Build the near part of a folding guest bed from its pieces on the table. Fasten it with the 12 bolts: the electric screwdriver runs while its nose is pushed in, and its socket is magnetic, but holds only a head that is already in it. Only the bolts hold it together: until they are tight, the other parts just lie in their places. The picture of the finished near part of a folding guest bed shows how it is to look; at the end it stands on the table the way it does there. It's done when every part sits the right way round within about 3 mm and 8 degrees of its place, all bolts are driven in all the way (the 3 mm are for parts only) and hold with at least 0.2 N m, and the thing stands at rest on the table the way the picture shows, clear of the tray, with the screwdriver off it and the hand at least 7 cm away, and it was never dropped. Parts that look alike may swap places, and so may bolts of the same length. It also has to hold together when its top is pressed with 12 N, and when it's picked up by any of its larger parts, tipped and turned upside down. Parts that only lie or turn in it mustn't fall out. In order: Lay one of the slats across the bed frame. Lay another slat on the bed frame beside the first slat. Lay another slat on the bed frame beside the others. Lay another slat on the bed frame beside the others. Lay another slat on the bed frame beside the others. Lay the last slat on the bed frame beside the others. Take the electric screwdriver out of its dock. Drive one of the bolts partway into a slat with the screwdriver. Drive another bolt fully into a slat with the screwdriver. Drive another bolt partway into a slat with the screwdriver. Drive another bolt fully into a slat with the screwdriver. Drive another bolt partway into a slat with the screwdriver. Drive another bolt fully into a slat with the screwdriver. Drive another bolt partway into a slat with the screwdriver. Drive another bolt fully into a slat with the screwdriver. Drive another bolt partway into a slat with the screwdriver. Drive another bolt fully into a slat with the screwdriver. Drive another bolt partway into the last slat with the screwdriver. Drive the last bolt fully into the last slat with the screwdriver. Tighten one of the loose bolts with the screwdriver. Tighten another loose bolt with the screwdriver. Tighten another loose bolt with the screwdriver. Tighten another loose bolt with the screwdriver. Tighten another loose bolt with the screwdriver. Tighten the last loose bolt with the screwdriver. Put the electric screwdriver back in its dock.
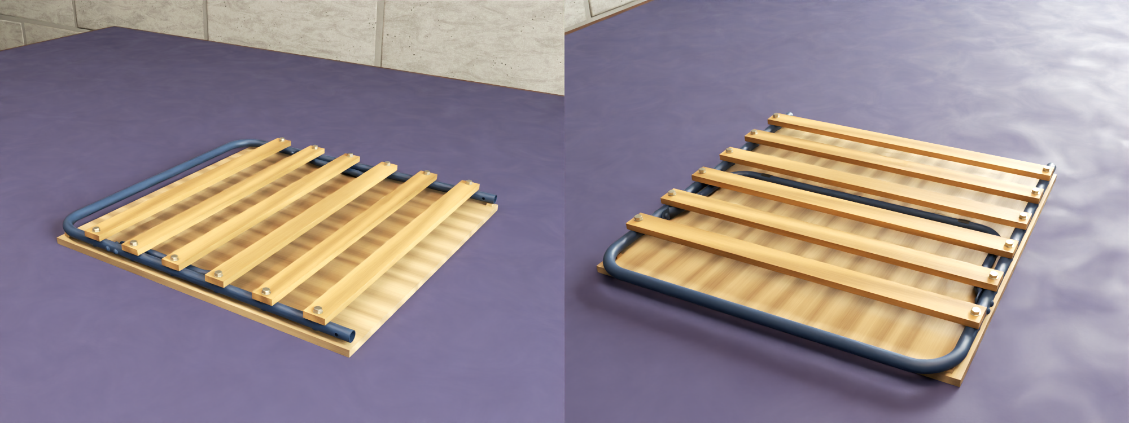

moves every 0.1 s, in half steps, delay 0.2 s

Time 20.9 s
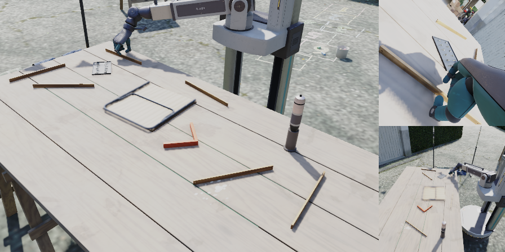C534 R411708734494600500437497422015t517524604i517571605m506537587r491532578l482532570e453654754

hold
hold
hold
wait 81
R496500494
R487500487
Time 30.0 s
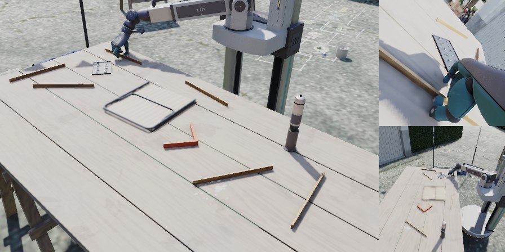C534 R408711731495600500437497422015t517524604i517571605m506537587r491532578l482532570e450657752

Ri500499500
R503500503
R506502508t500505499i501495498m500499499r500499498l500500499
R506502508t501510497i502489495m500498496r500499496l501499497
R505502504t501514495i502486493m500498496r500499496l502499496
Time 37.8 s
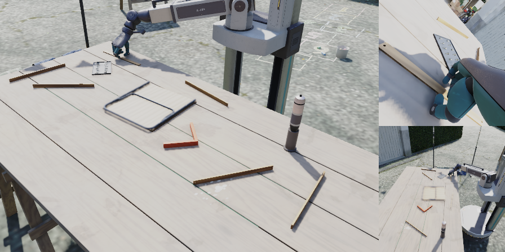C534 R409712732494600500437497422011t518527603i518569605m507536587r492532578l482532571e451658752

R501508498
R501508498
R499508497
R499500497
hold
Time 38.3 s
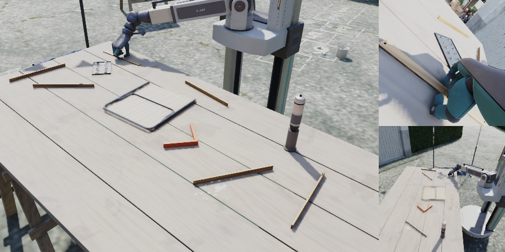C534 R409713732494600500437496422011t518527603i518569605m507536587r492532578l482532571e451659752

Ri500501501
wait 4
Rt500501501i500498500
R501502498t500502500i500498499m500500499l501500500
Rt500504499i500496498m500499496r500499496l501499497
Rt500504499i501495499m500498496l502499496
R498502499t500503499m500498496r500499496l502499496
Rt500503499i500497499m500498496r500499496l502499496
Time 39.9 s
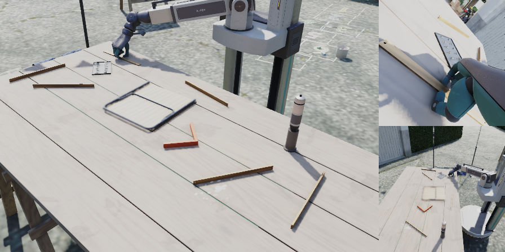C534 R409714732494600500437497422000t518533603i518562603m507532579r492530572l483530562e451659752

Rm500500497r500499496l500501498
Rt501505498i501496498r500500496
Rt500504498m500501498
R499502497m500501498r500500497
Ri500498500m500501499r500501498
Rt500504498i500497499
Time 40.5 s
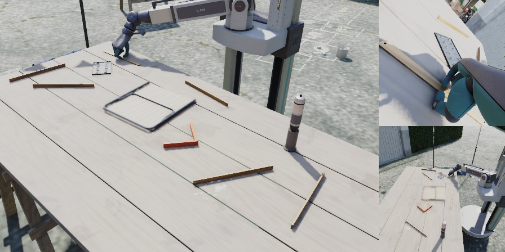C534 R409713732494600500437497422000t518534604i519561603m507532572r492529566l483531558e451659752

hold
Rr499500498
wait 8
R499500497498498499500
R499494497497498497500
R498486499496500494500
R497480501494500492500t500504498i501495498
R497472501494500492500
R498464499
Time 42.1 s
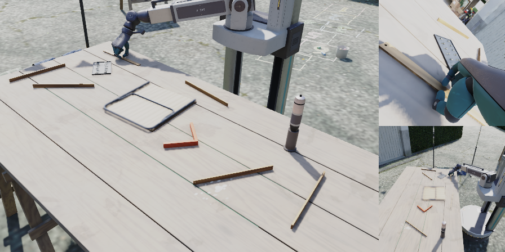C534 R409712732496600498438496422000t518535604i518561604m507533572r492529565l483531558e450658753

R500460500
R499460497
R499472497
R499486497
hold
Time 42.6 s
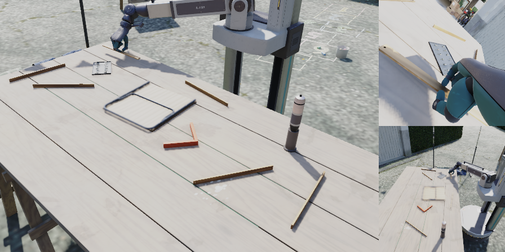C534 R409703732500600496437497422000t518535604i519561604m507533572r492529565l483531558e448650754

hold
hold
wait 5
Rt500504499
hold
hold
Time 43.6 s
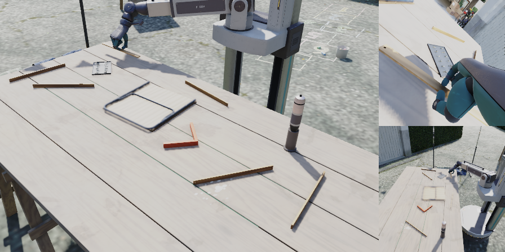C534 R409701732500600496437497422000t518535604i519561604m507533572r492529565l483531558e448649754

Rt500505498
hold
hold
hold
hold
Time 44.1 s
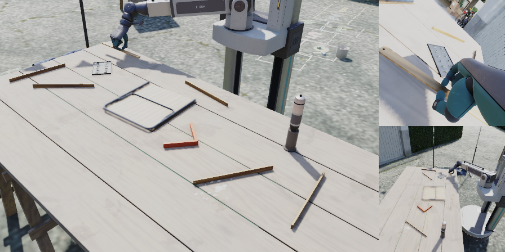C534 R409701732500600496437497422000t518534605i519561604m507533572r492529565l483531558e448649754

R501494498
R501480498
R498466499
R498454499e500450500
R501442498e500438500
R501436498e502428501
R499436497e500428500
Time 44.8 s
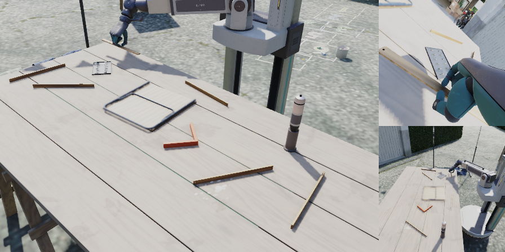C534 R409695732500600496437497422000t518534605i519561604m507533572r492529565l483531558e448643754

R499434497e500424500
R499436497e500426500
R499442497t501505497e500430500
R499452497e500440500
R501464498e502452501
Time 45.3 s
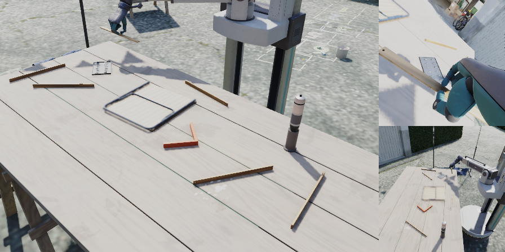C534 R409677732500600496437497422000t517535605i519561604m507533572r492529565l483531558e448626754

R501480498t500505497e502466501
Re500480500
hold
R498500499
hold
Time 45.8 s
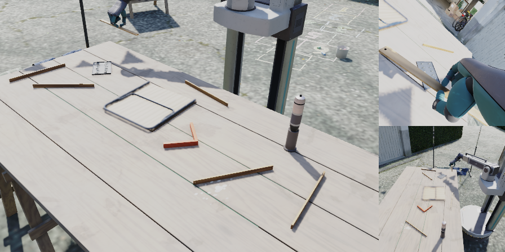C534 R409669732500600496437497422000t518535605i519561604m507533572r492529565l483531558e448618754

hold
hold
R499500497
B495505500
B486513500
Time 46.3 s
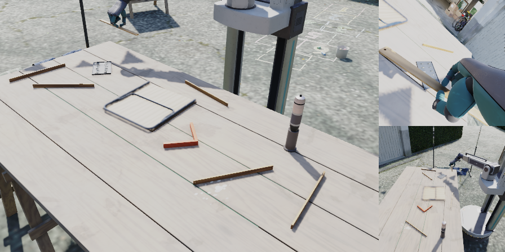C534 R409669732500600496437497422000t518535605i519561604m507533572r492529565l483531558e448618754

B478521500
B475523500
B480519500
B489510500
hold
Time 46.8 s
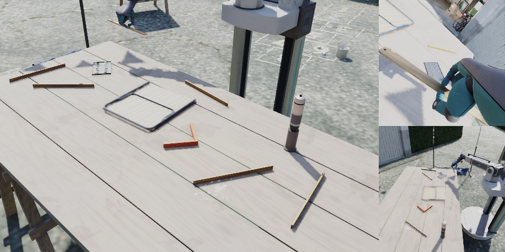C534 R422669733500600496437496422000t518535605i519561604m507533572r492529565l483531558e459617755

hold
hold
hold
hold
hold
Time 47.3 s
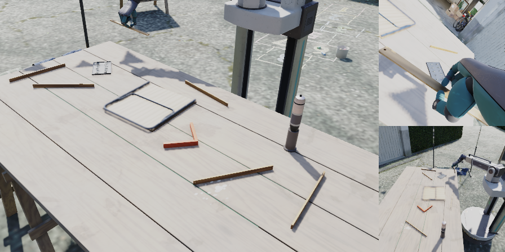C534 R423669733500600496437497422000t518535605i519561604m507533572r492529565l483531558e462618755

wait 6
R499500496
R505504485
R514508471
R526514450503500499500
R535518430
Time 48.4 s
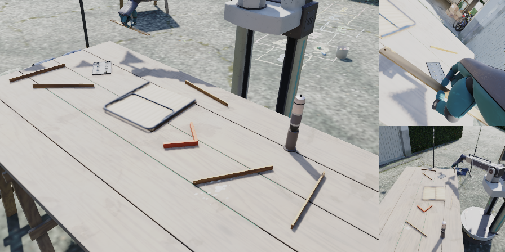C534 R424669732500600496437497422000t518535605i519561604m507533572r492529565l483531558e463618754

R541522417503498497500
R543524411
R544526409
R544526409503500499500
R546526410503500497500
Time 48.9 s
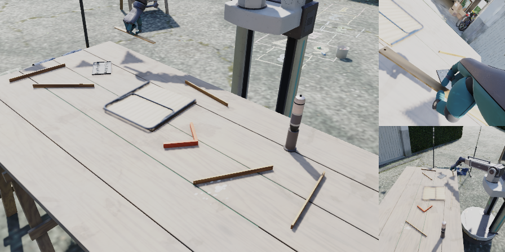C534 R433674715502600498438500422000t518535605i519561604m507533572r492529565l483531558e471621739

R545522412
R545522412501498498500
R543524411501498496500
R544524409
R546524410503500499500
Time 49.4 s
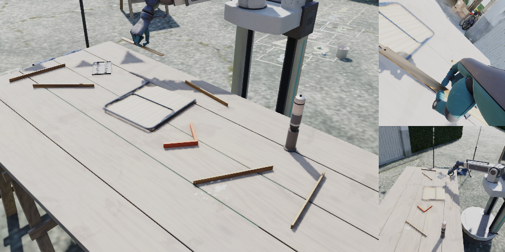C534 R445681692503600500438502421000t518535604i519561604m507533572r492529565l483531558e482625719

R548526411503500499500
R546528410501498496500
R546526410501498496500
R543526411
R543526411501500498500
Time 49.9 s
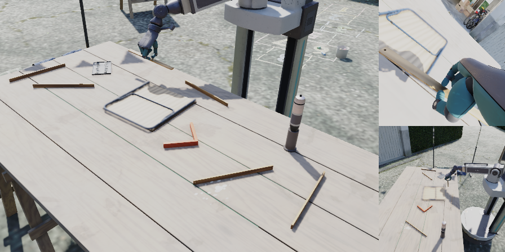C534 R457687668506600503439506421000t518535604i519561604m507533572r492529565l483531558e491630700

R543526411501500496500
R543524411
R543524413501498498500
R539520425501498498500
R531516441
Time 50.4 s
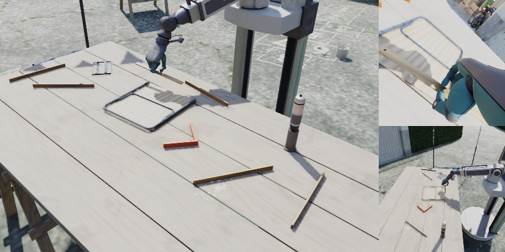C534 R469694645508600506439509421000t518535604i519561604m507533572r492529565l483531558e499635680

R521512458501500498500
R514508471
R508506482
R505504487
hold
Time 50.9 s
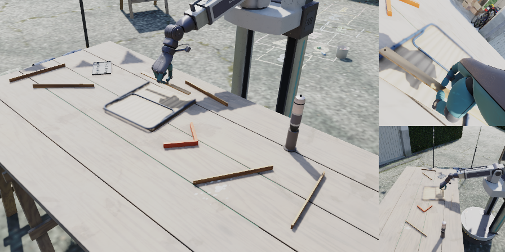C534 R477698631509599507440511421000t518535604i519561604m507533572r492529565l483531558e504638667

hold
hold
hold
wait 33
R503510499
R509524499500498500500
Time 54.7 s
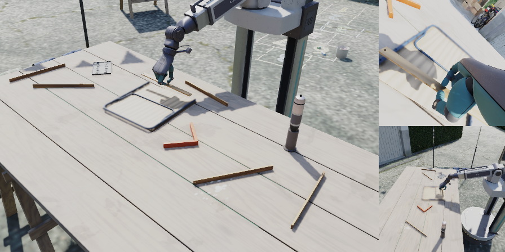C534 R477699629509599507440511421000t518535604i519561604m507533572r492529565l483531558e505639666

R509530499
R504530499
R502526501
R500518500
R498510499
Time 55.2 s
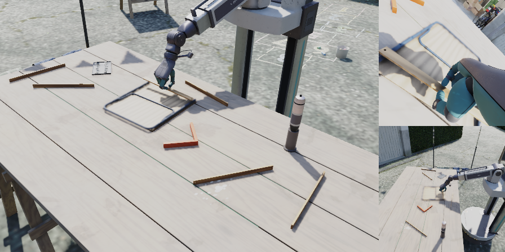C534 R479705629509599507440511420000t518535604i519561604m507533572r492529565l483531558e506643666

hold
hold
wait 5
R500502500501498498500
R499504502
hold
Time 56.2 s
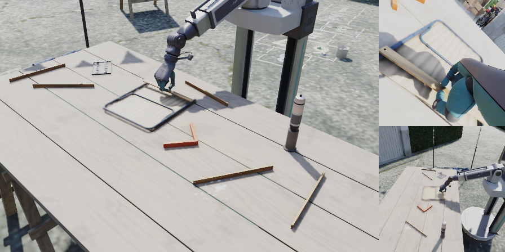C534 R479707629509599507441511420000t518535604i519561604m507533572r492529565l483531558e506645666

R498502499
R498502499
R500504500
R500504500
R500504500
R498504499
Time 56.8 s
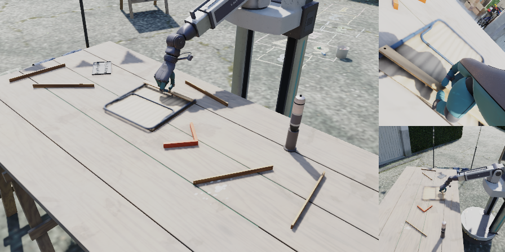C534 R479708629510599507441511420000t518535604i519561604m507533572r492529565l483531558e505646666

hold
R498500499
hold
hold
hold
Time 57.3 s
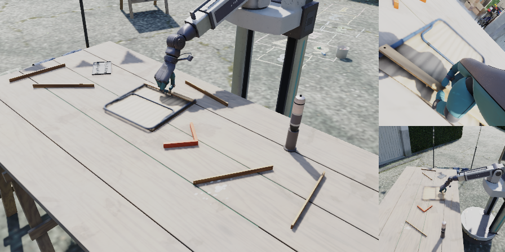C534 R479708629510599507441511420000t518534604i519561604m507533572r492529565l483531558e505646666

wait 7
Rt500504498i500497499r500500499
Rt500501499i500499499l501500500
Rt500499500i500501500r499500500l500500499
Rr499500500l500500501
Rt500498500i500501500r500500499l500500501
Rt500497500i499503501m500500505r500500503l500500502
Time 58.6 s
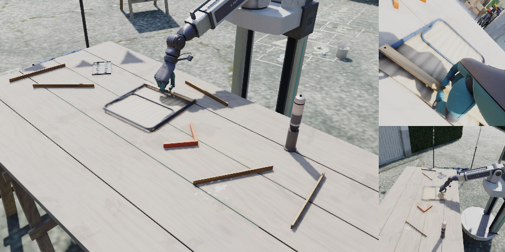C534 R479708629510599507441511420000t518534604i519561604m507533572r492529565l483531557e505646666

Rt500494501i499506501m500502508l500500508
Rm500502509r500502510l500500505
Rt500497500m499502508l500501508
Rt500499499m499502507r500502507l500501506
Ri500501500l500501506
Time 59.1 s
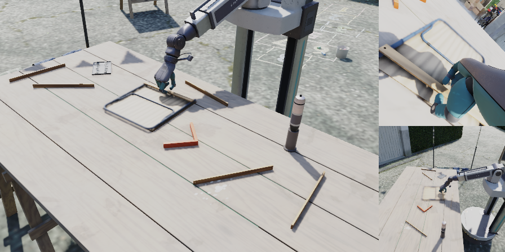C534 R479708629510599507441511420008t518528605i518567605m507535581r492530572l482531563e505646666

Rl500501502
Rl500501502
Rm500500501
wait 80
R498488499
R496474499499502502500t500499500
R484454505497506508500t499497500i499503500
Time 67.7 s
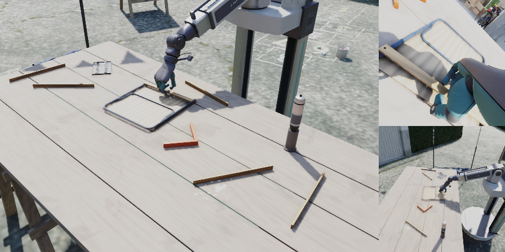C534 R479708629510599507441511420010t518527604i518568605m506536587r492532578l482532570e505646666

R467438516495512513500
R458438524495516515500
R457448525495518515500t500499500
R463462521495516513500
R474474514496510511500
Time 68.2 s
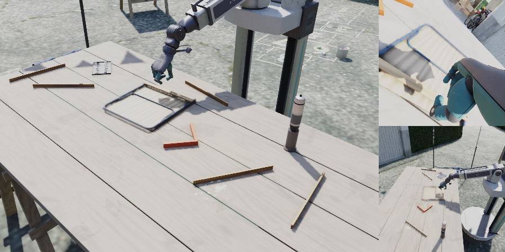C534 R473696632502600504435504424014t517525604i517571605m506536587r492532578l482532570e506637669

R484484509497506508500
R489490507499504504500
R492494504
hold
hold
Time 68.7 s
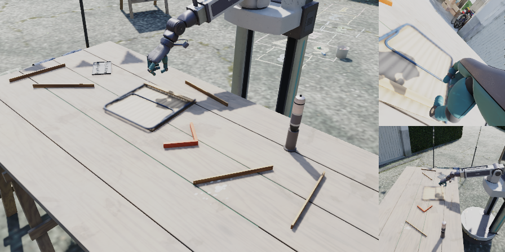C534 R467689636494600501428496431015t517524604i517571605m506536587r492532578l482532570e506633673

R498502499
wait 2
B499501500
B495507500
B490515500
B484523500
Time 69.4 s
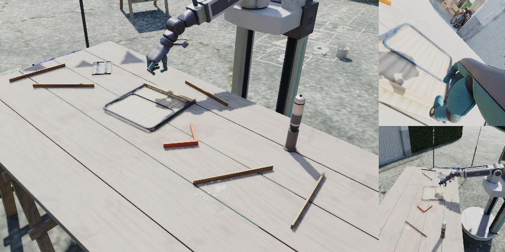C534 R467689636494600501428496431015t517524604i517571605m506536587r492532578l482532570e506633673

B479529500
B475535500
B472540500
B470544500
B468546500
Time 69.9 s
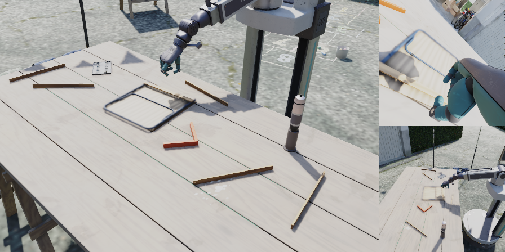C534 R484689634494600501428496431015t517524604i517571605m506536587r492532578l482532570e521633671

B468546501
B469544501
B472540500
B475535500
B480529500
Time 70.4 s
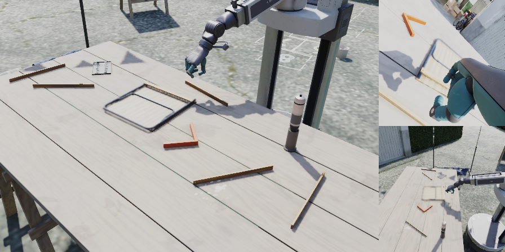C534 R513689629494600501428496431015t517524604i517571605m506536587r492532578l482532570e550633666

B485522500
B490514500
hold
hold
hold
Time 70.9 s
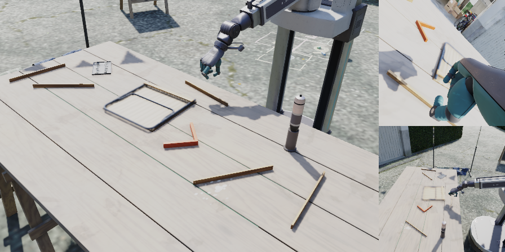C534 R528689627494600501428496431015t517524604i517571605m506536587r492532578l482532570e566633664

hold
hold
hold
hold
hold
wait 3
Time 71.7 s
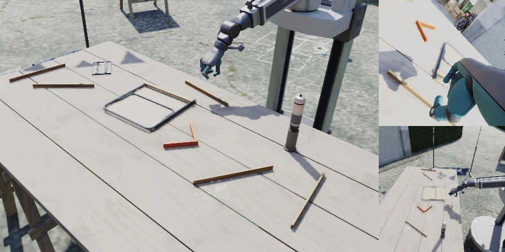C534 R527689627494600501428496431015t517524604i517571605m506536587r492532578l482532570e566633664

hold
R497504503
R490510509500502500500
R485518514500504500500
R479522518500506500500
R479522518500506500500
R482518515
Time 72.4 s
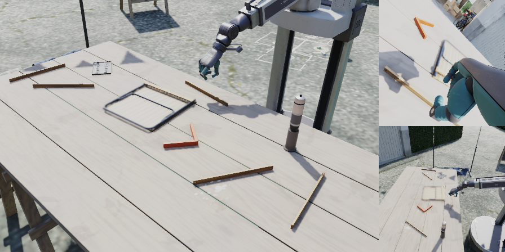C534 R525692630494600501427496432015t517524604i517571605m506536587r492532578l482532570e565635665

R488514511499502502500
R492508506499502502500
R494504504
hold
R498502499
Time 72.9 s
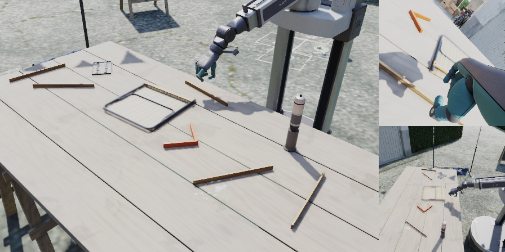C534 R522695633493600501425495434015t517524604i517571605m506536587r492532578l482532570e563639668

hold
R498500499
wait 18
R501512498
R503530497
R505548498
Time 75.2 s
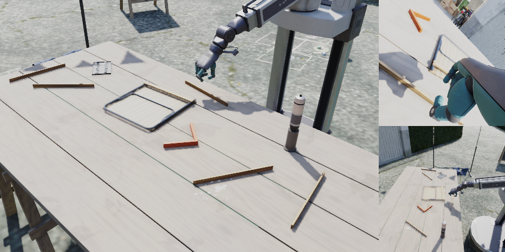C534 R522696633493600501425495434015t517524604i517571605m506536587r492532578l482532570e563639668

R505558498503502499500
R503552497
R501540498500500500500
R500526500
R498516499
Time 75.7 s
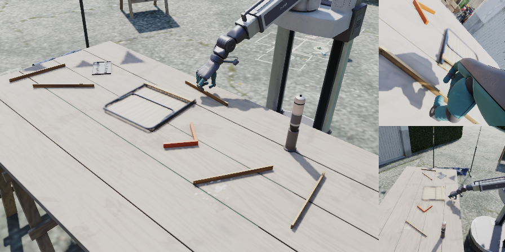C534 R523708632493600502424496435015t517524604i517571605m506536587r492532578l482532570e563648666

R498508499
hold
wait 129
R498498499
R498482499
R499464497501500503500
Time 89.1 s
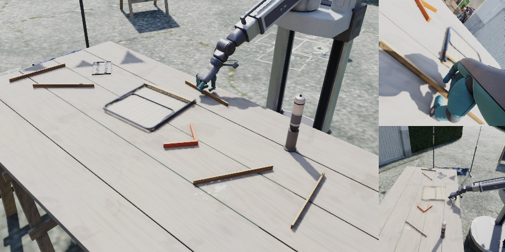C534 R523711632493600501424496435015t517524604i517571605m506536587r492532578l482532570e563651666

R498446489506496515500
R499438478510494527500
R499440472512492534500
R498450470513490536500
R497462472513490536500
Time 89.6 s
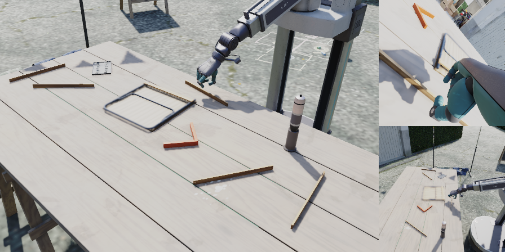C534 R522700630484599505426491433015t517524604i517571605m506536587r492532578l482532570e567644664

R497472472513490536500
R499482472513492536500
R499490472513492536500
R496498473513490536500
R496506475513490536500
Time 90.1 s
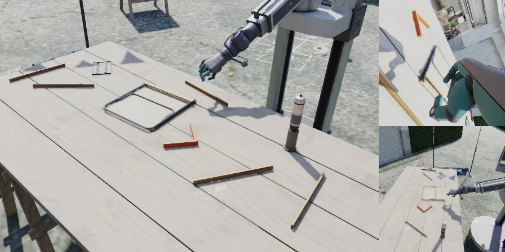C534 R521690624452587514437477426015t517524604i517571605m506536587r492532578l482532570e576643657

R496514475515492537500
R496522475514492534500
R495526479512492532500
R496526482510492527500
R496522486506494519500
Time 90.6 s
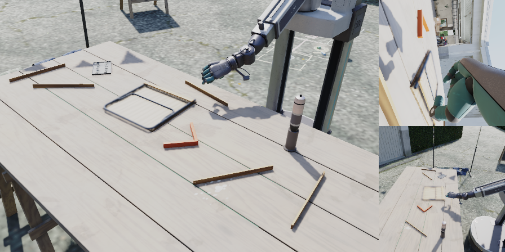C534 R519691617426565518452469418015t517524604i517571605m506536587r492532578l482532570e582654650

R497516490504496512500
R498510495504498508500
hold
R498504499
R498502499500500500500
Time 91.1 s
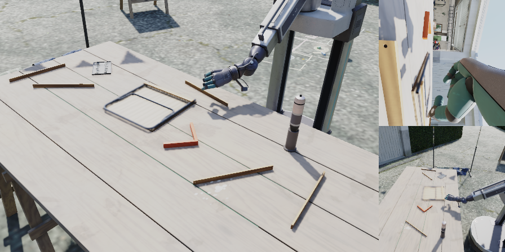C534 R518695614416551518461467414015t517524604i517571605m506536587r492532578l482532570e583664648

hold
hold
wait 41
R497496503499502497500
R498490506496502492500
R500480513493504483500
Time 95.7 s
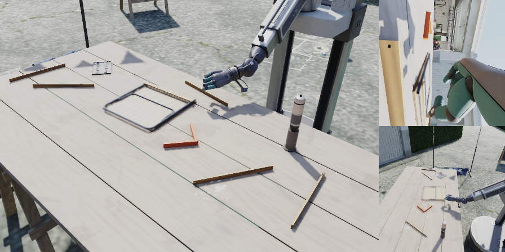C534 R518696614416551518461467414015t517524604i517571605m506536587r492532578l482532570e583664647

R502470518492506474500
R501468522490508469500
R500474523486508466500
R500482525485508463500
R502490526485508463500
